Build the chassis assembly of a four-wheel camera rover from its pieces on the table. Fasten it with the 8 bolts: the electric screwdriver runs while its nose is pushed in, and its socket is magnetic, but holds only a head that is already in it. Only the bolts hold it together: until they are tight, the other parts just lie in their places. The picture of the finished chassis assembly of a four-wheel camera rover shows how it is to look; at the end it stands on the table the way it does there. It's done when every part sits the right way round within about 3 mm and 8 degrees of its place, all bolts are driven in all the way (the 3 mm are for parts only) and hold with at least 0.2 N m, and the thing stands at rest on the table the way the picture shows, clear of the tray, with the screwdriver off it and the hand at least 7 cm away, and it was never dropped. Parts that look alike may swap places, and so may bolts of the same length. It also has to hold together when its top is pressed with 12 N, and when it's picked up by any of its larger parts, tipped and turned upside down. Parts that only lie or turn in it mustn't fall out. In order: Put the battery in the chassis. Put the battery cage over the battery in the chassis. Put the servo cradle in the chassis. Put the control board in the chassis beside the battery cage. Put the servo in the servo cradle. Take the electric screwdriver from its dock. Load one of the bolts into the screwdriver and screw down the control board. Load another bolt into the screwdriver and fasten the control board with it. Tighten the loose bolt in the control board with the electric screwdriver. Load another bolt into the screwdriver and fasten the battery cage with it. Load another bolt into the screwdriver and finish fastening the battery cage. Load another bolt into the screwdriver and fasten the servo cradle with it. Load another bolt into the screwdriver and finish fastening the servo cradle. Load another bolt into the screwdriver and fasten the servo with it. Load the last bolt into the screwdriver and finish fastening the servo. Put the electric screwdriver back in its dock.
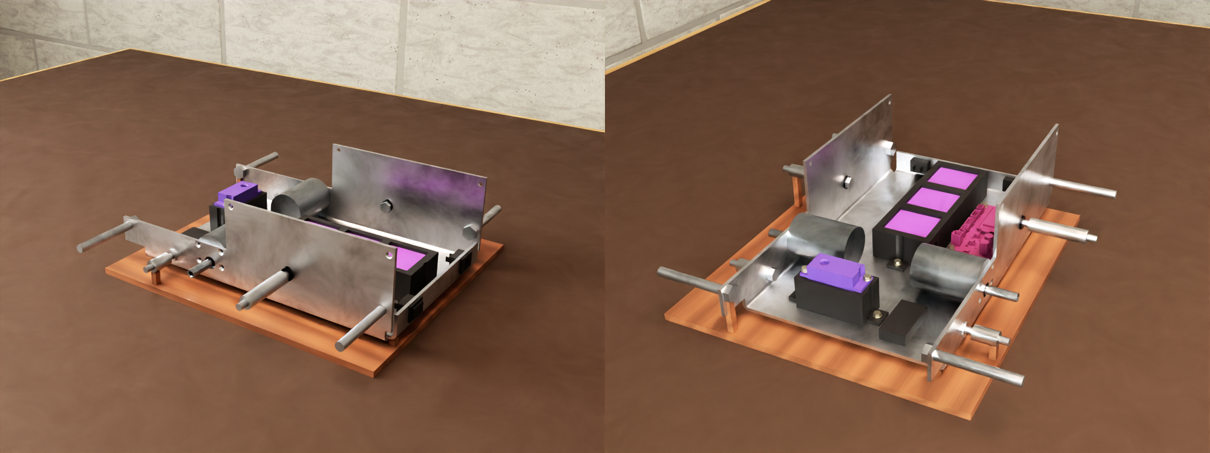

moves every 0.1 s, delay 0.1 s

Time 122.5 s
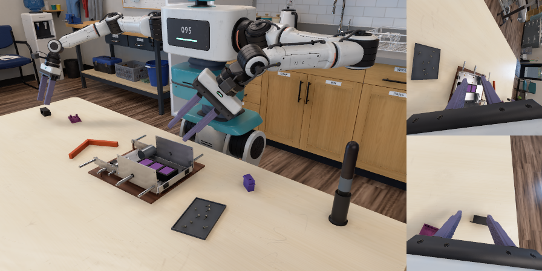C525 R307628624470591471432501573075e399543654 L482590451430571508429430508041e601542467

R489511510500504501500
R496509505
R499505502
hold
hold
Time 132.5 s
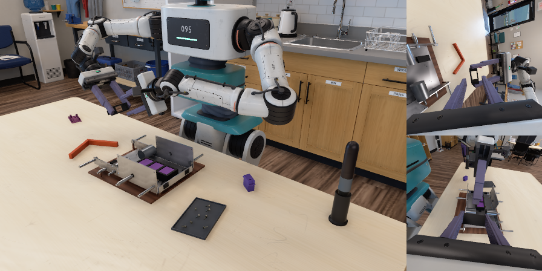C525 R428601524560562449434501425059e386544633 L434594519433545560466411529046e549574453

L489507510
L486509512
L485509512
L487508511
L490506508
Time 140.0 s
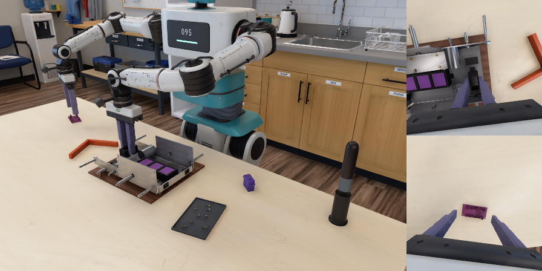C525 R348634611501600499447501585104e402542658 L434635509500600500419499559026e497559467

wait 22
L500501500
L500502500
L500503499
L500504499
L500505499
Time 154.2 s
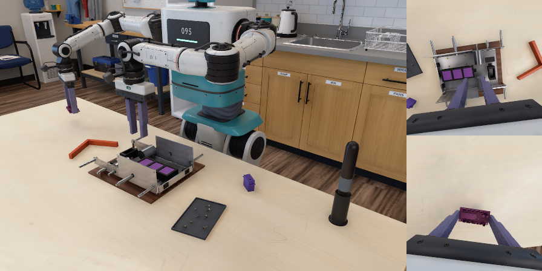C525 R352627603500600499447501585088e402541657 L451610492499600500419499559036e517546452

R515461471 L536486465
R515461471 L535487465
R516461470 L534487467
R515463470 L533487467
R514466473 L534487467e541491497
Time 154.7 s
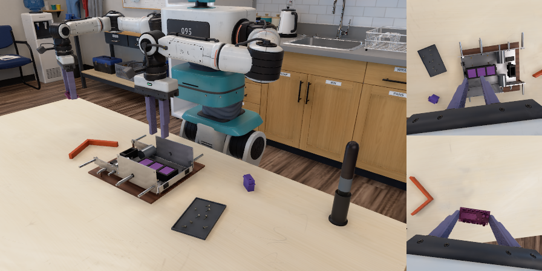C525 R360605587500600499447501585088e398542653 L470602473499600500419499559036e541544446

R512472478e490502487 L532487468
R508481485 L529489471e534494501
R504490492e495505494 L524491476
L515492483
R500500499 L509496491
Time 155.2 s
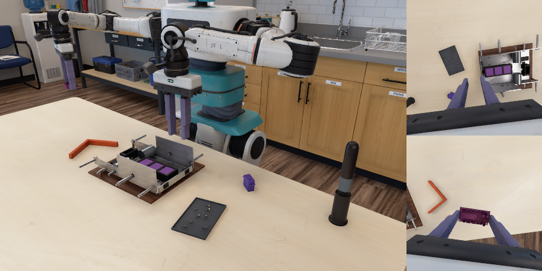C525 R364596580500600499447501585088e394542648 L485597458499600501419499559036e558542446

hold
L501500499
hold
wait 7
L501500500 B497500502
R500500496 L503500500 B490500510
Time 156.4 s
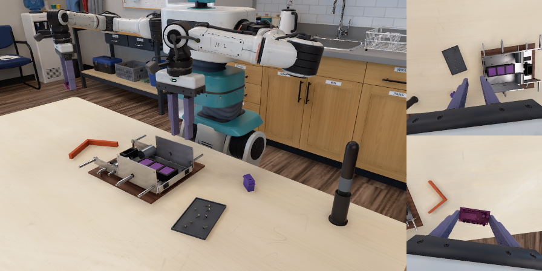C525 R364596580501600499447501585088e394542648 L485596458500600500419500559036e560541447

R501500490500498500500 L509500499500498500500 B479500520
R501499483500496501500 L516499498500496500500 B467499530
R502499479499496501500 L519499498499496500500 B457498539
R503499479499496500500 L518499498499496501500 B449498547
R503500481500496500500 L517500499500496500500 B443498553
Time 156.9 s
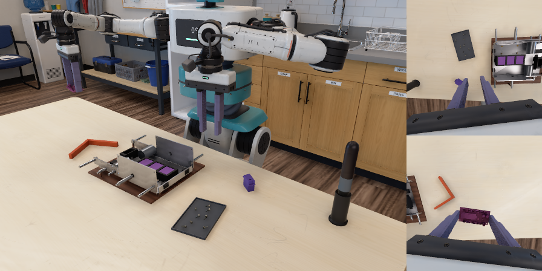C525 R377596567501600499433501574088e394543640 L519596470500600500410500543036e594542471

R504499483500497501500 L515500499500497500500 B438497557
R504499487499498501500 L512500500500498500500 B435496560
R503500492499498500500e499497493 L508499501500498500500 B434496561
R501500495 L504499501 B435496560
R500501499 L500500500 B439497557
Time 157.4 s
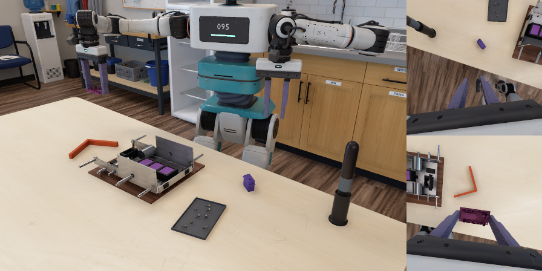C525 R406596560501600499415501553088e402542634 L568596504499600500401499517036e640541525

R498501503 L496501500 B444497552
R495500507500502500500 L493500498500502499500 B451498546
R493500510500503500500 L489500497500503499500 B460498538
R491501513500503500500 L486500496500503500500 B469499529
R489501515500503499500 L484501494501503500500 B480499519
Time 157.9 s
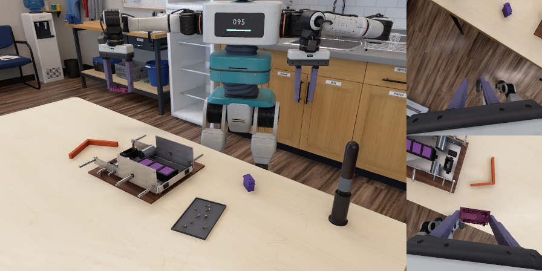C525 R421596566500600499409501542088e408542641 L589596532500600499400500505036e658541563

R488501518500504499500 L483501493501504500500 B491500509
R489501517501504500500 L484501493500504500500 B499500507
R494501509 L491501496 B501500515
R502500496501499500500 L504500501500499500500 B500500529
R510499485500497500500 L514500505500497500500 B499501542
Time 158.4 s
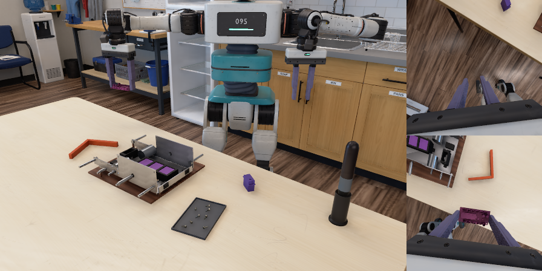C525 R422596567501600499408502540088e408541641 L591596536500600500400500502036e659541568

R515499479500495500500 L519500508500495500500 B499501553
R516500479500495501500 L519500509500495500500 B500500561
R514500482500496501500 L516500509500496500500 B500499568
R512500486499496500500 L512500509500496500500 B500500573
R510500491499497500500 L509500508500497500500 B500500575
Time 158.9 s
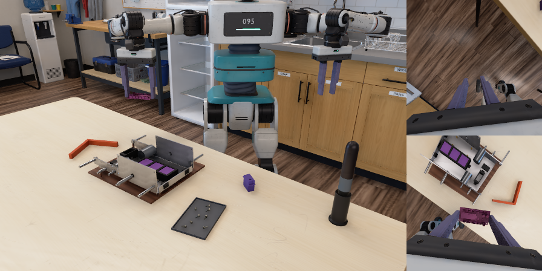C525 R454596531501600500400501509088e418543596 L624596556500600499404500471036e680541606

R508500495 L506500505 B500500574
R503500498 B500500571
R497500501 L498499498 B500500566
R493500504500501499500 L496499495500501500500 B500500559
R488500506500502499500 L494500492500502500500 B500500549
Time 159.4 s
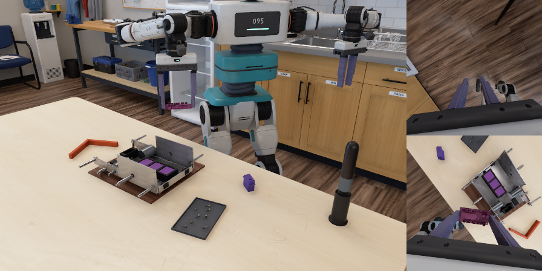C525 R485596512501600500401501484088e435543564 L644596577500600499415500448036e685541642

R483500508500504500500 L491500488500504500500 B500500538
R479500509500505500500 L489500484501505500500 B500500525
R475500510500505500500 L488500482500505500500e496497477 B500500512
R474500511500505500500 L488500481500505500500 B503500503
R478500511500505500500e487501519 L489499484500505500500 B510500500
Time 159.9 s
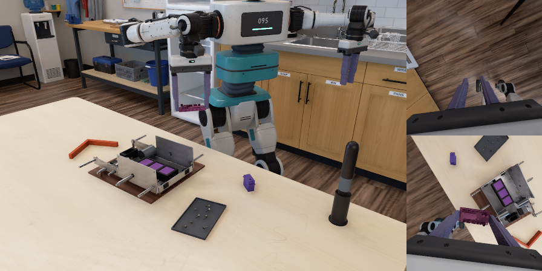C525 R489596510501600500402501481088e435541564 L646596580500600500416499446036e684541643

R486501506501503500500 L493501489e497499487 B520500500
R494500502e497502505 L497501494500501500500 B530500500
R498500500 L499500496 B539500500
R499501500 B547500500
L500500499 B554500500
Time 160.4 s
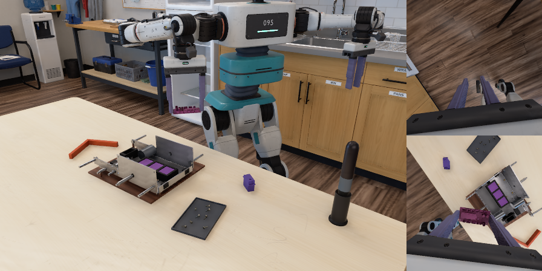C525 R490596497501600500401501485088e440542552 L650596559500600500414500449036e690541623

R500501499500501500500 B559500500
B563500501
B566500501
B568500500
B568500500
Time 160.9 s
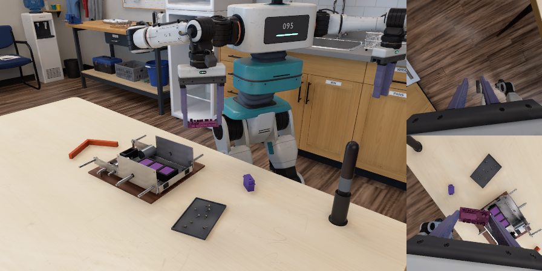C525 R505596465501600500401501486088e454542520 L665596528500600500414500449036e705541591

B567500500
B564500500
B561500500
B556500501
B549500501
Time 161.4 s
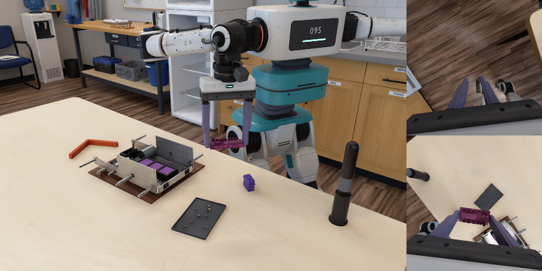C525 R520596433501600500401501486088e469542488 L679596496500600500414500449036e719541560

B542500500
B534500500
B525500500
B515500500
hold
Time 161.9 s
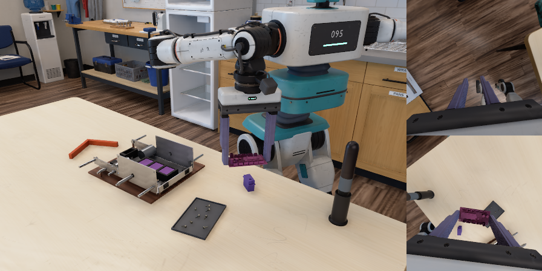C525 R527596418501600500401501486088e476542473 L686596481500600500414500449036e726541545

hold
hold
hold
hold
hold
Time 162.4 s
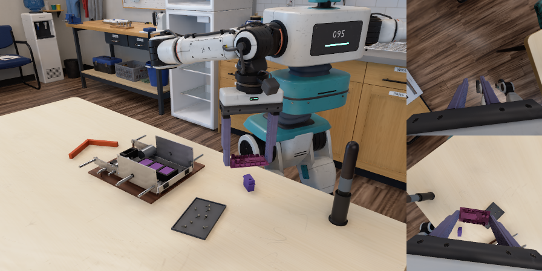C525 R527596418501600500401501486088e476542473 L686596481500600500414500449036e726541545

hold
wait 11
B500500498
R497500501 L499500498 B502500493
R493500504500502500500 L496500495500502500500 B504500485
R488500506500503500500 L493500491500503500500 B507500476
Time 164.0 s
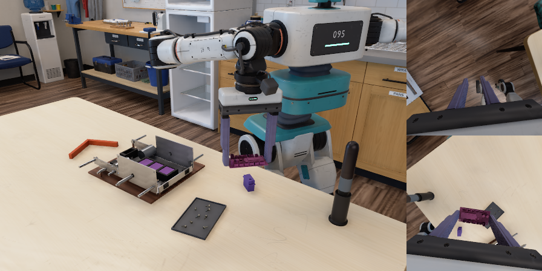C525 R524596419501600500401501487088e474542476 L685596479500600500413500450036e726541540

R484500508500503500500 L491500488500503500500 B509500467
R484500510500504500500 L490500488500504500500 B511499459
R485501510500504500500 L490500489500504500500 B513499452
R486500510501503499500 L490500490500503500500 B515499446
R487500510501503500500 L490500491500503500500 B517500440
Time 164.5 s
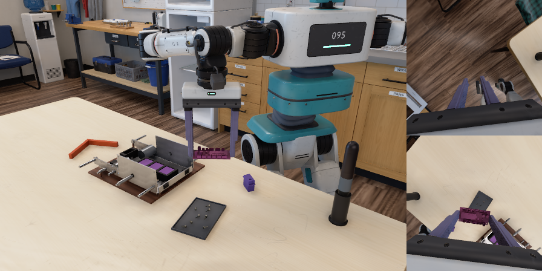C525 R500596431501600499400501509088e463540499 L670596455499600500405500470036e721541505

R489500510500503500500 L491500492500503500500 B518499434
R491500511500503500500 L491500493499503500500 B519499429
R491500510500503500500 L491500495499502500500 B521498425
R493500509 L493500496500502500500 B522498422
R496501507501501500500 L494500497500502500500 B522498420
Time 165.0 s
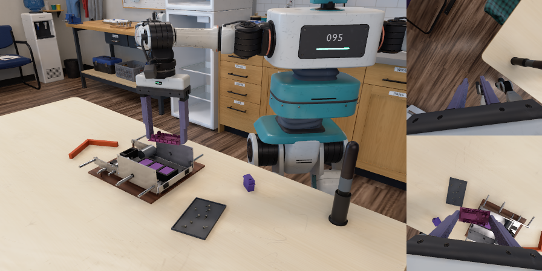C525 R470596455501600499408501540088e457538533 L640596425499600500400499501036e702541457

R497501506501501500500 L495500498 B522499419
R498500504500501500500 L497500499499501500500 B522499418
R499499502 B522498419
B522498421
R500500498 L500499501500499500500 B521498423
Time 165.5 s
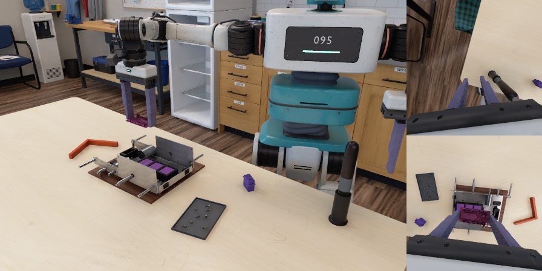C525 R450596488501600499426501567088e463538565 L600596404500600500406500534036e670541416

R501500495 L503499501 B520499426
R501500494500499500500 L505500500500499500500 B519499431
R501500492500498500500 L507500499500498500500 B517499436
R500500489500498500500 L509500499 B516499442
R500500488500498500500 L510500499500498500500 B514499449
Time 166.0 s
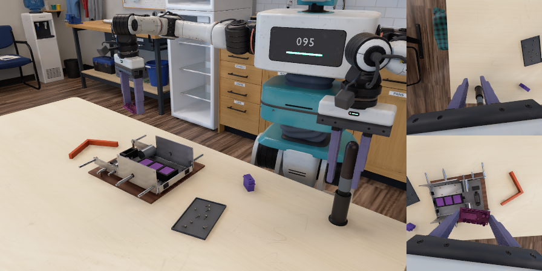C525 R441596516501600499446502584088e471539585 L564596397500600500418500557036e639542391

R500500486500497500500 L511500498500497500500 B512500456
R499500485500497500500 L512500497500497500500 B510500463
R499499484500497500500 L513500497500497500500 B508500470
R498499483500496501500 L514500497500496500500 B506500479
R498500482500496501500 L514500497500496500500 B503500488
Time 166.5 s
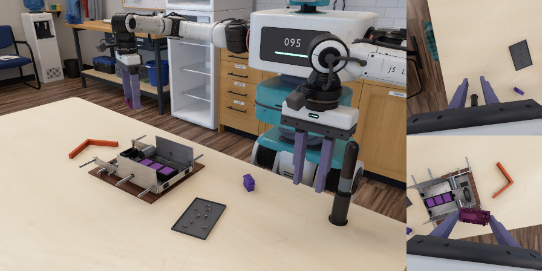C525 R438596523501600499453502588088e473540589 L553596395500600500422500563036e626542381

R499500481500496500500 L516500496500496500500
R499500482500497500500 L515500497500497500500
R499500487500498500500 L511500498500498500500
R499500492500498500500 L505500499
L502500499500499500500
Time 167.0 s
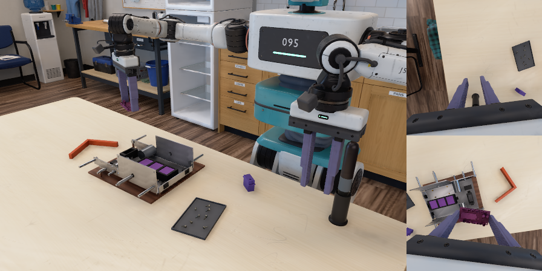C525 R437596516501600499449501586088e468542584 L558596393500600500420500559036e632542381

hold
R500500499
hold
R500500500
hold
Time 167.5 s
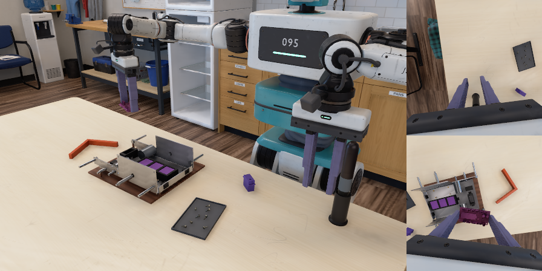C525 R437596515501600499448501585088e468542583 L558596393500600500419500559036e632542381

R500500500
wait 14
R501501497500499500500
R504504491500498500500
R507508483500495500500
R510512474500493500500
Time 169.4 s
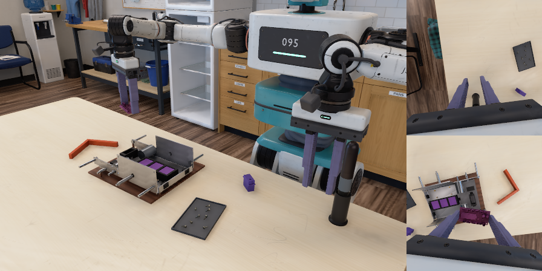C525 R439598511501600499445501583088e466543581 L558596393500600500419500559036e632542381

R514516465500491500500
R515519458500489500500
R516519454500488500500
R516518453499488500500
R517518456499489500500
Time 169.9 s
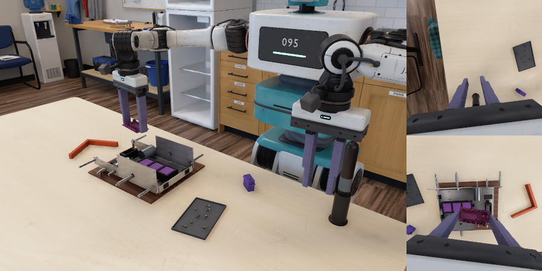C525 R448609486501600499428501569088e458549563 L558596393500600500419500559036e632542381

R516518461499490500500
R513518468500492501500e495507471
R509520477500494501500
R505523485499496500500
R502527492499498500500
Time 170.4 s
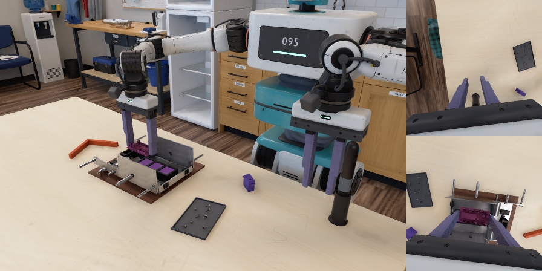C525 R453619473501600500420501560088e456555549 L558596393500600500419500559036e632542381

R501527496
R500525498
R499519499
R500511500
R500505500
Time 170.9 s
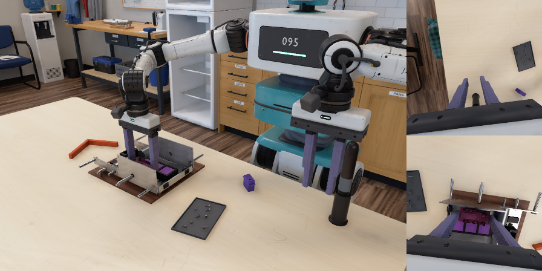C525 R453630472501600499420501560088e457559548 L558596393500600500419500559036e632542381

hold
R500500500
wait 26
R500500499
R499502499
R499505499
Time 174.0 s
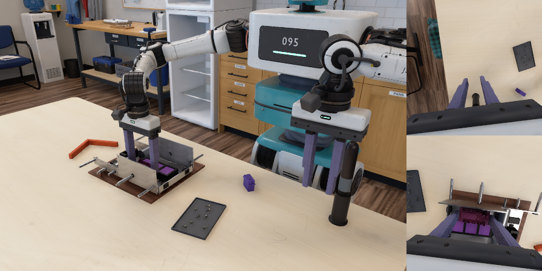C525 R453631472501600499420501560088e457559547 L558596393500600500419500559036e632542381

R500511499
R500515499
R500516499
R500514500
R499510500
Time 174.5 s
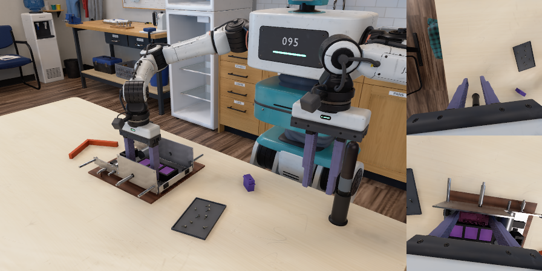C525 R453638471501600499420501560088e457562546 L558596393500600500419500559036e632542381

R499507499
R500505500
R501503500
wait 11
R500501500500500500514
R500501500500500500510
hold
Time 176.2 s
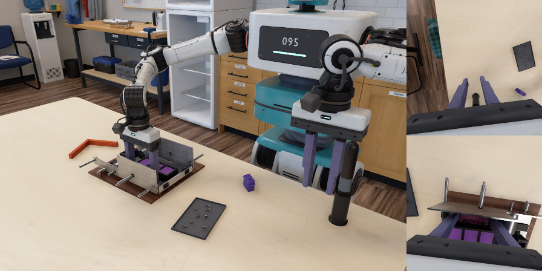C525 R453640471501600499420501560088e457563546 L558596393500600500419500559036e632542381

hold
hold
R500501500
hold
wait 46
R500498500
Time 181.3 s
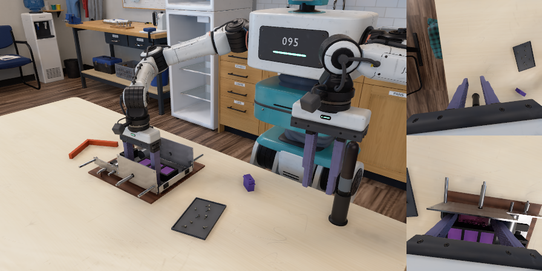C525 R453640471501600499420501560098e457563546 L558596393500600500419500559036e632542381

R500495500
R500488500
R500480501
R500471500
R500462500500499500500e496484500
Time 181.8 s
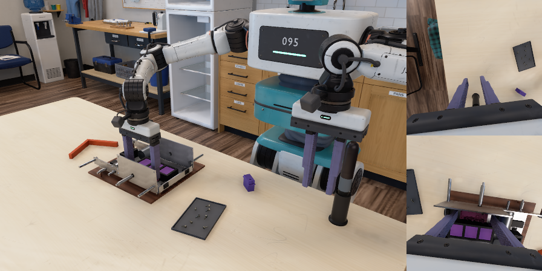C525 R453632471501600499420501560098e457560547 L558596393500600500419500559036e632542381

R506460499501497500460
R514464498501495500460
R526474497500493499460
R537485497500489499500
R545494496500486500460
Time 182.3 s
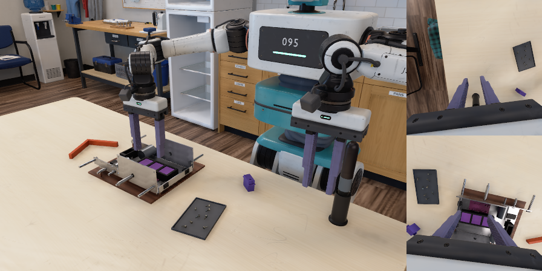C525 R466615470501600499412501547058e455555545 L558596393500600500419500559036e632542381

R549499495500485500479
R551502495501484499500
R551502492501484499500e501504473
R549502488500484499500
R548504485500484499500
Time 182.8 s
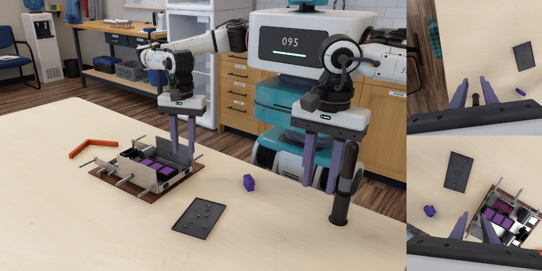C525 R494616465501600499402501518038e456557532 L558596393500600500419500559036e632542381

R547506485500484499500
R546507486500485500500
R547507491500485500500
R548507497500485499500
R547508503500486499500e513507470
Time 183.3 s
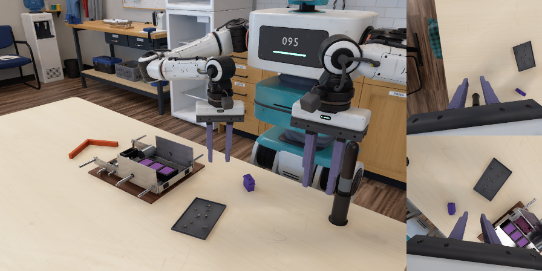C525 R520620461501600500401501490038e462563511 L558596393500600500419500559036e632542381

R544510509500487499500
R536511510499490499500
R527512508500492499500
R516512504500495500500
R508510502
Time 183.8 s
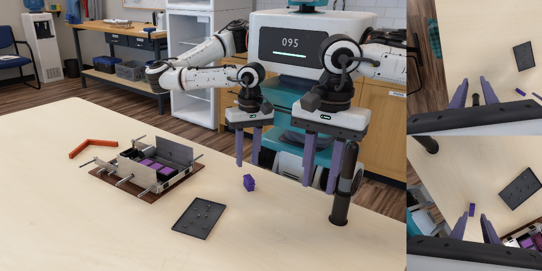C525 R535626465501600500403501475038e469567501 L558596393500600500419500559036e632542381

R503506501
hold
R499501500
hold
hold
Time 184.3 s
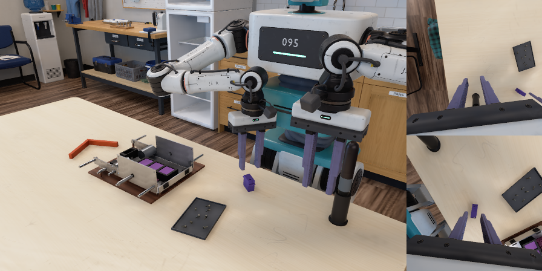C525 R535627465501600500403501475038e469569501 L558596393500600500419500559036e632542381

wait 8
R500501500
R501505500
R501511500
R500517500
R499520500
